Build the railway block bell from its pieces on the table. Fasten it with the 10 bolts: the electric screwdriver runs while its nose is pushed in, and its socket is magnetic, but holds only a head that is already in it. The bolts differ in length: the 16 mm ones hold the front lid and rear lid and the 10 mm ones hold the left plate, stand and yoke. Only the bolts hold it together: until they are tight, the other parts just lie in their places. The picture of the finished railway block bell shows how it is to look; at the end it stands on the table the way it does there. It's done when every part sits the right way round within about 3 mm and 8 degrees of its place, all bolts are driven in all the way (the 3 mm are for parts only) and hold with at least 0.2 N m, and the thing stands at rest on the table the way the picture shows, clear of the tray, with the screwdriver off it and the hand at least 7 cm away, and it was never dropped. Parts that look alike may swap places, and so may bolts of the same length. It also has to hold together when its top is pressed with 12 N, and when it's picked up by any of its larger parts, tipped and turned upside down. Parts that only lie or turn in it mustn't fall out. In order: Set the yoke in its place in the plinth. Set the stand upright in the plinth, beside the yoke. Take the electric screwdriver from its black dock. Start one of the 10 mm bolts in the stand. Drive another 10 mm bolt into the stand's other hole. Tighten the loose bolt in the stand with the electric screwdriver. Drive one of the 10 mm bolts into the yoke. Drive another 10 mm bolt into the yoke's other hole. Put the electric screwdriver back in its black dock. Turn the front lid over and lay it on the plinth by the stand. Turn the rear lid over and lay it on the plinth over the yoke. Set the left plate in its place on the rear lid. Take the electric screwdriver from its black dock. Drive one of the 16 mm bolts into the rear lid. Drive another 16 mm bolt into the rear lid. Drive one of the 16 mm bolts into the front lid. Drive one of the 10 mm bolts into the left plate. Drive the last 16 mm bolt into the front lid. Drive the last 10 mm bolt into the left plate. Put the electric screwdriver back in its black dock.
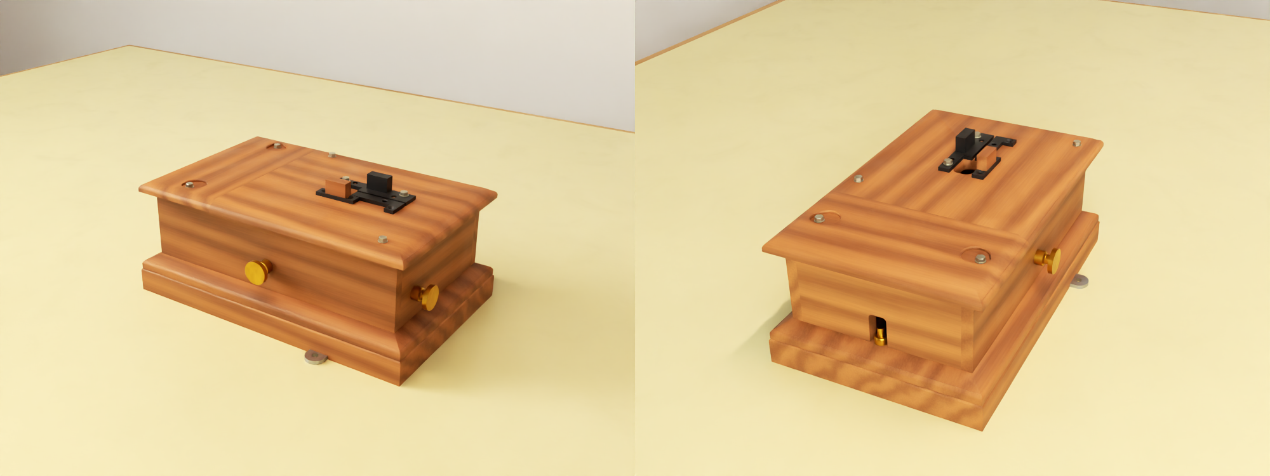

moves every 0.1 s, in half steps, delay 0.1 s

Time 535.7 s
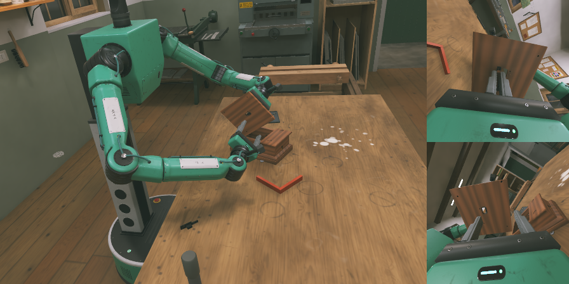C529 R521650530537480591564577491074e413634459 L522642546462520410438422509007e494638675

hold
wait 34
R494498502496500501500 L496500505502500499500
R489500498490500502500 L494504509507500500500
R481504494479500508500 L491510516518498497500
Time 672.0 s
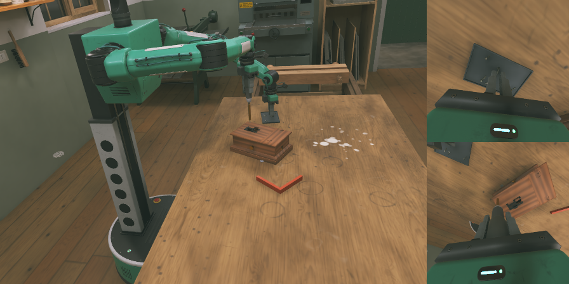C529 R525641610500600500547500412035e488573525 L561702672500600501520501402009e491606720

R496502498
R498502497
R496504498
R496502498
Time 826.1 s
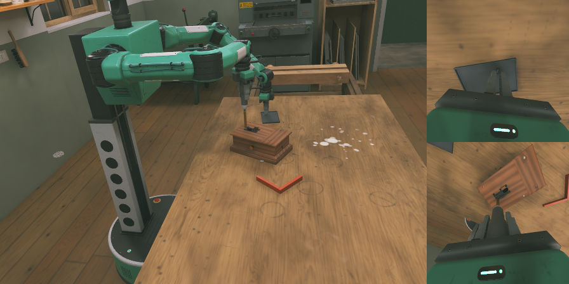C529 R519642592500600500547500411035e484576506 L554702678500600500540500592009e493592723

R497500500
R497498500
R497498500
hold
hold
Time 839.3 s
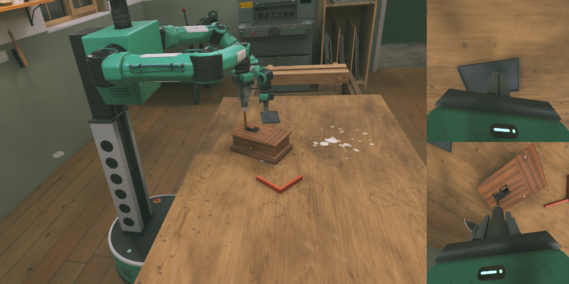C529 R519644592500600500547500412035e484578506 L554701676501600498536501593002e493592723

R503480500506500501500 L480458458485446496500
R510466500509500503500 L478458447481438497500
R524454503517500507500 L477458446477434499500e487486516
R537450501524500513500 L475460447477432502500
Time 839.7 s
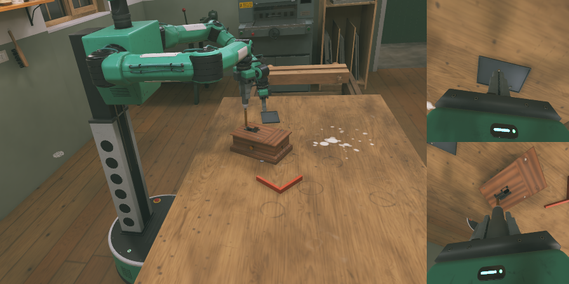C529 R520639592498600504547505412035e484577505 L550693667506599488497512599002e489589728

R556448500534500518500 L476460448475432503500
R570446502542500522500 L477456446475432506500
R574446502549500524500 L476456448473432507500
R572444501550500526500 L475458447472432509500
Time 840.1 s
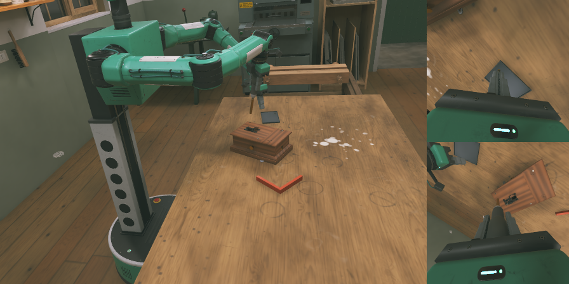C529 R533629593484594530544534417035e483581504 L546684656513596475451528582002e486587732

R558456503545500522500 L476460448471434511500
R547470508536500516500 L475458447470436513500e493496507
R528488512525500512500 L476458448469438515500
R514500512515500507500 L475456447468440517500
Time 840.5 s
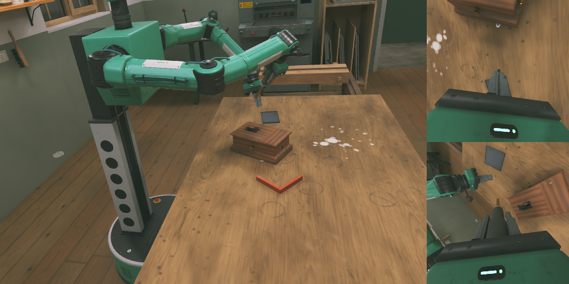C529 R546621594471578556537563432036e485588510 L541676646520591463417535543002e482586735

R500506510507500503500 L475456447465440520500
R495506506 L478458447464440522500
R492502503 L478458447464440525500
L477458446464444525500
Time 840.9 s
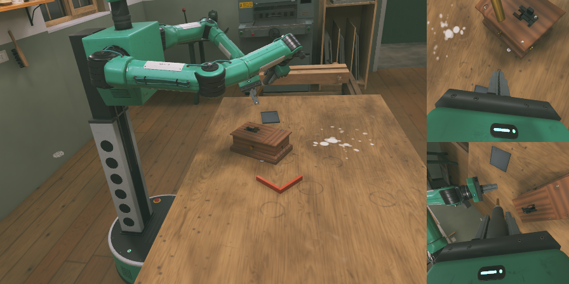C529 R546623597469574559535567435036e485591513 L537667635525584451404527496002e480587737

L476462451466450524500e499506498
L476470458470456521500
L482476471477468516500
L488486479484480511500
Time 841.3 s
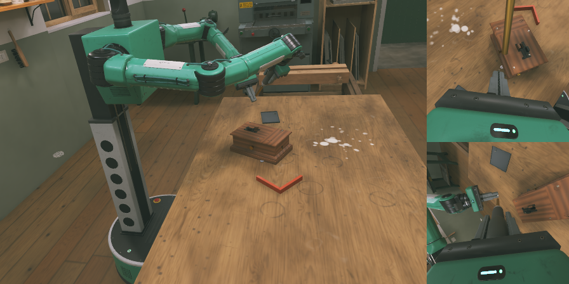C529 R546623597469574559535567435036e485590513 L533661627530577443408508463002e479588738

L496490491492490506500
hold
hold
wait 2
L496498498
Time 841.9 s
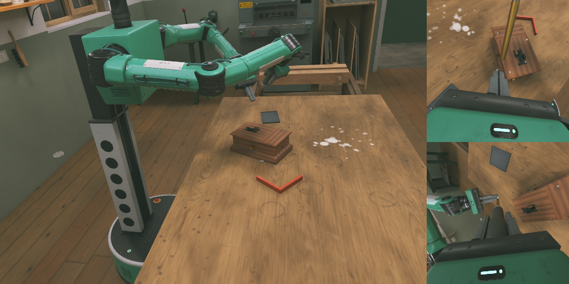C529 R546623597469575559535567434036e485590513 L532659624531574441411500453002e478590738

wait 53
R496498498
R494502502
R495508506
R492512510
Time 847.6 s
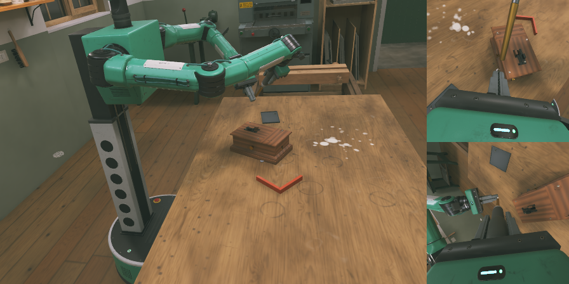C529 R546624597469574559535567434035e485590513 L532659624531574441411500454002e478590738

R494514512
R491512511
R491508509
R493504505
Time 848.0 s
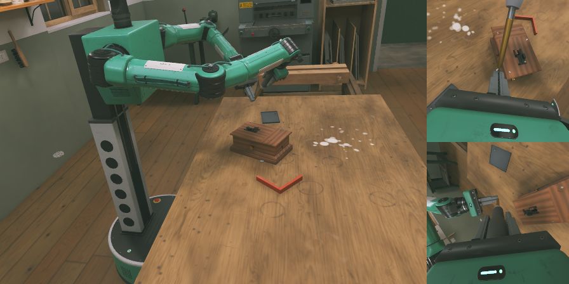C529 R545627600469575559535567434035e485592514 L532659624531574441411500454002e478590738

R495504503
hold
R494500499
R494498499
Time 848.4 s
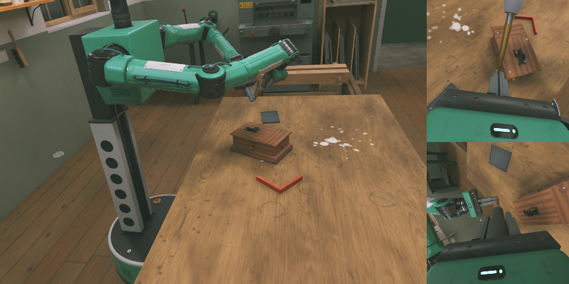C529 R545628601469575559535567434035e485593514 L532659624531574441411500454002e478590738

R493498500
R493498500501500502500
R492498499
R494500499
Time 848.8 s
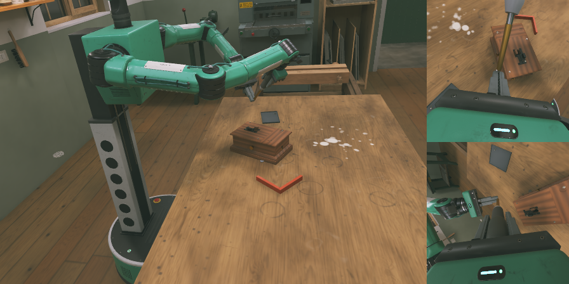C529 R544628601469574559535567434035e485593514 L532659624531574441411500454002e478590738

R496500498500500500500
R497500500
R497498502
hold
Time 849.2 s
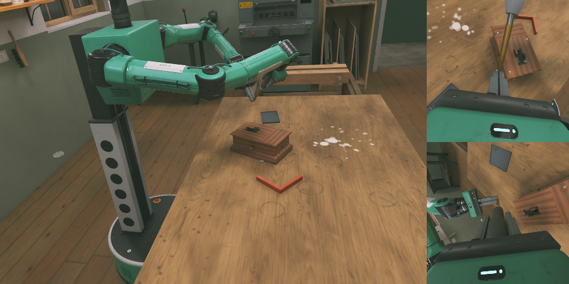C529 R545629601469574560534567435035e485594514 L532659624531575441411500454002e478590738

R495498503
R493502505 L498494497
R493504505
R492508506
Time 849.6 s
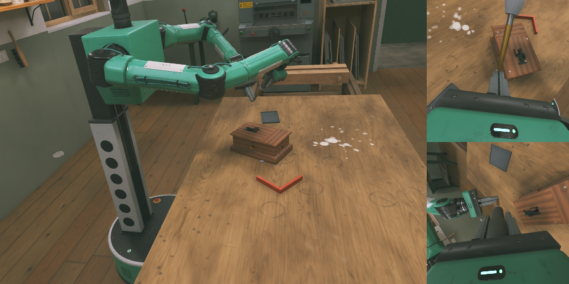C529 R544629601469574559535567434035e485593514 L532659625531575441412500453002e478590738

R492508506
R492506506
R494502502
R496496498
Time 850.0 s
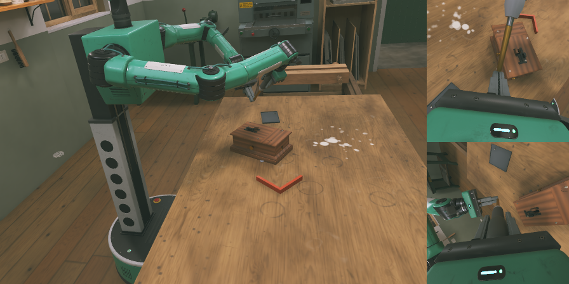C529 R544630602469574559535567434035e485594514 L532659625531575441411500453002e478590738

R498492494
R499492496
hold
R496496498
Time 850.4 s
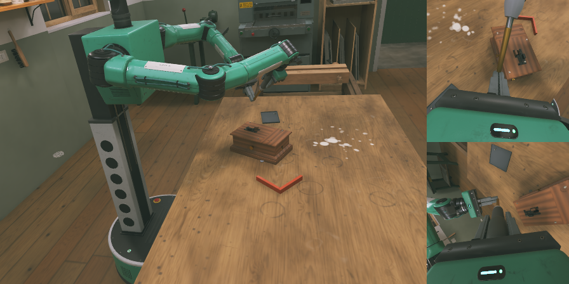C529 R544629601469574560535567435035e485594514 L532659624531574441411500454001e478590738

hold
hold
hold
hold
hold
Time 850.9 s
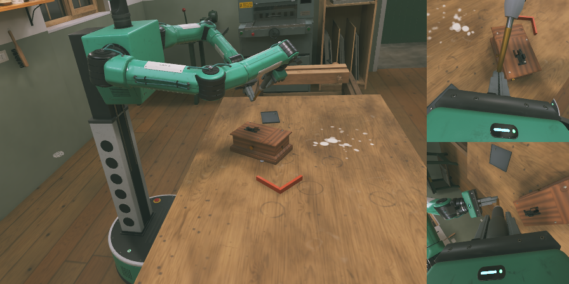C529 R544629601469574560535567434035e485594514 L532659624531574441411500454001e478590738

hold
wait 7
L496500498500500500515
L496500498500500500511
hold
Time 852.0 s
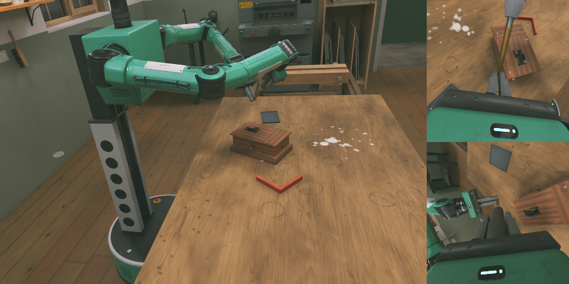C529 R544629601469574560535567434035e485594514 L532659624531574441411500454015e478590738

hold
hold
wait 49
R498494497
R498490494
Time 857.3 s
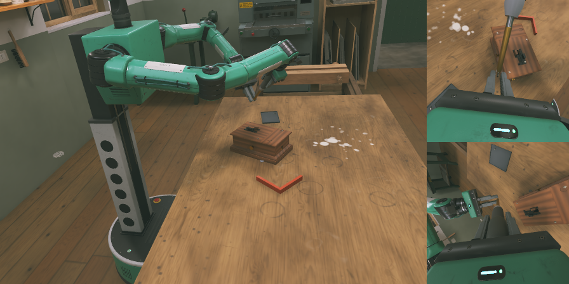C529 R544629601469574559535567434035e485594514 L532659624531574441411500454012e478590738

R501484487
R502482479498500497500 L494496499
R500484461490500492500 L492492503
R497488443480500489500 L491488509
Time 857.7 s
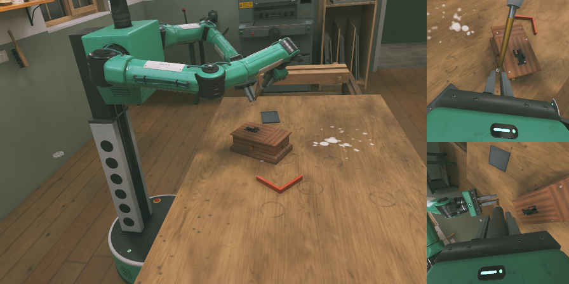C529 R545627598470576558536565433036e485592513 L532659624531574441411500454012e478590738

R494498421470500485500 L498488518502496503500
R492508408459500480500 L507494531506492508503
R490514395453500474500 L522510546509486516500
R485516388449500472500 L534526556512482521494
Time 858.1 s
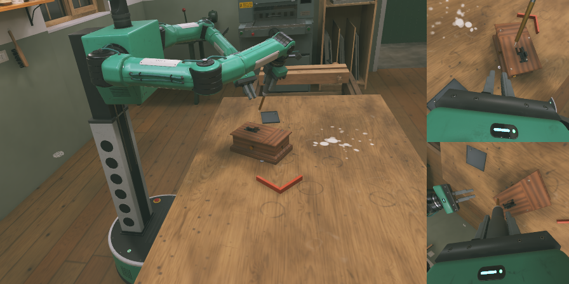C529 R544628582481591537542542420036e483585503 L533658630530577444413497450015e476588740

R484520397453500474500 L547544564517476527500e520496486
R487524414459500480500 L555554572519472531500
R492526440471500486500 L555556576521468530500
R495524462481500491500 L553556580522466528500
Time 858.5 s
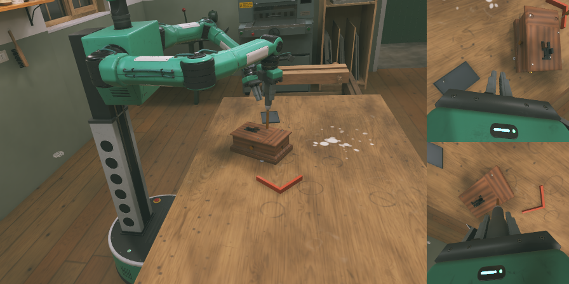C529 R542633562497600506547507412036e478577492 L543667644522588458425488435009e478588738

R495520482 L554554582524466527500
R495512493 L556552580523466526500e541506461
R496504498500500500500 L559552581523464523503
L561554580527464521492
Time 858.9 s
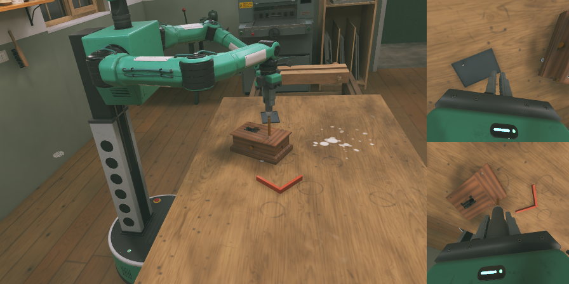C529 R542637559500600501547501412036e477577490 L556679661512597477446487417009e484589733

L556554573525466519500
L549552563523470516500
L537550550520476511500
L524550534515484507500
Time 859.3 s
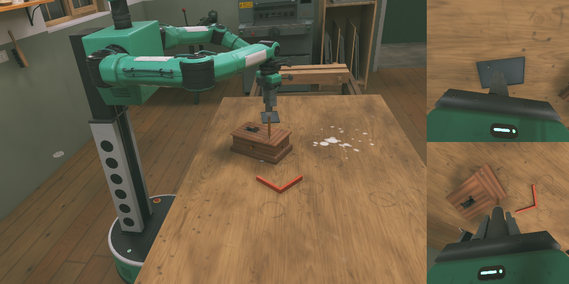C529 R542638559500600501547501412036e477577490 L567691676502600495469496405000e493593722

L513546518509492503500
L503540508504496499500
L498530501
L496520501
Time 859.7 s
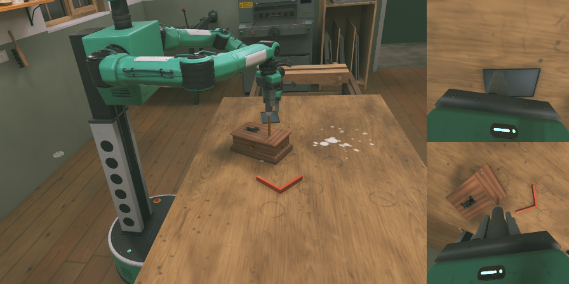C529 R542638559500600501547501412036e477577490 L570701679500600500474500403000e497599715

L498510497
L498506497
L494502499
L491500501
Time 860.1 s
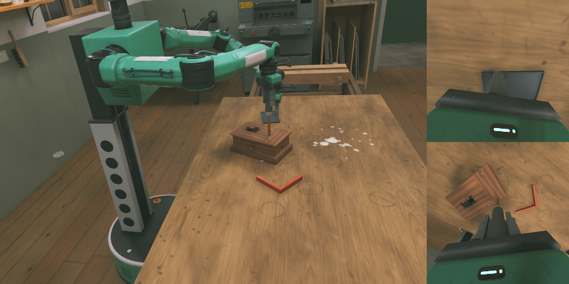C529 R541638559500600501547501412036e477577490 L570704679500600501474501403000e497601714

L487498502
L486498500
L484498501
L484498501
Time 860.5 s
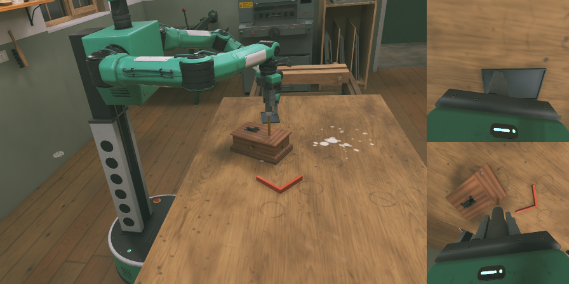C529 R541638559500600501547501412036e477577490 L568704680500600501474501403000e496600716

L485498503
L488496501
L492492499e505494494
L497488500500502500500
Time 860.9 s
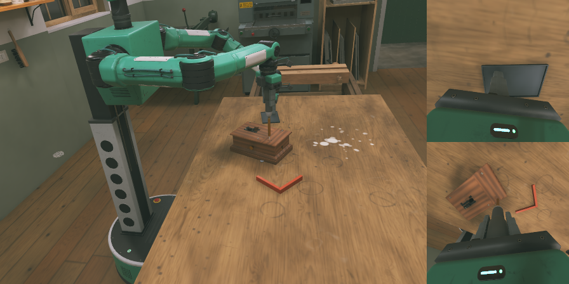C529 R541638559500600501547501412036e477577490 L566704680500600501474501403000e495600718

L499484498500510500500
R496498498 L497482500500520500500
L499484498500536500500
L499490498500548500500
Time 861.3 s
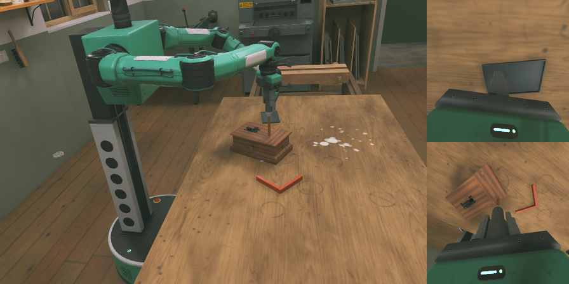C529 R541638559500600501547501412035e477577490 L566701680500600501465501406000e495598718

L498494497500560500500
L497496500500568500500
L497498500500570500500
L497498500500570500514
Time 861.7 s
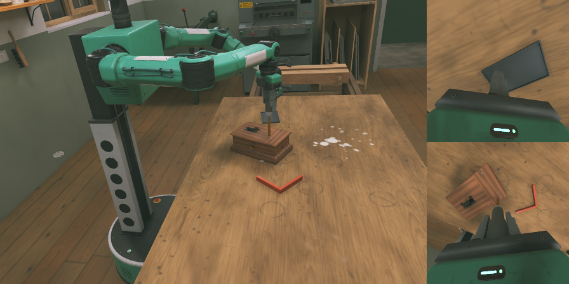C529 R541638559500600501547501412035e477577490 L566701680500600500428500431000e495598719

L497496500500570500506
L497496500502570499500
L497496500502572499500
L499496498500572500505e507498493
